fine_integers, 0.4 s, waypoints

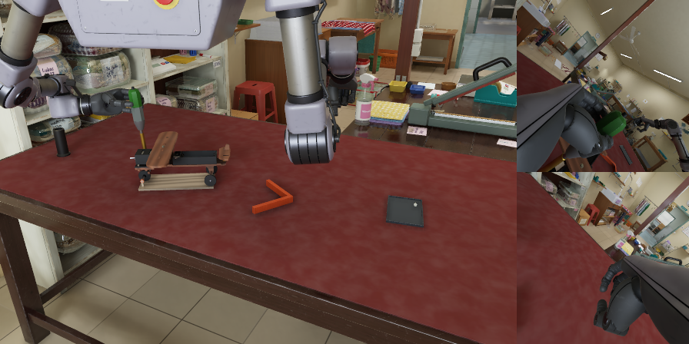R 449 -300 1002, 0 0 -100, 100 0 0, 5, tips 15 32 108, 22 60 109, 5 44 74, -11 40 66, -27 38 59. L 413 296 1021, -26 -96 -3, -96 26 -7, 27, tips 12 -25 124, 22 -67 126, 5 -67 125, -13 -68 122, -31 -62 110. Base. Camera -766 -344 1391, 88 19 -43, 21 -98 -1
44886,-29989,100194,22242,22172,59,493,1533,3210,10809,2207,6015,10939,500,4391,7417,-1130,4000,6576,-2708,3775,5911,41314,29636,102147,9920,-13925,10491,2722,1223,-2478,12401,2222,-6667,12558,500,-6731,12523,-1262,-6780,12192,-3122,-6212,10955,0,0,0

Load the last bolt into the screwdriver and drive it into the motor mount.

44910,-29965,100162,22244,22171,56,475,1542,3239,10807,2241,6018,10937,500,4397,7345,-1148,3991,6520,-2733,3761,5836,41290,29684,103336,9906,-13943,10508,1235,1763,-5717,11199,2222,-4921,11959,500,-5739,12162,-1447,-6299,12058,-3115,-6078,10938,1,1,0
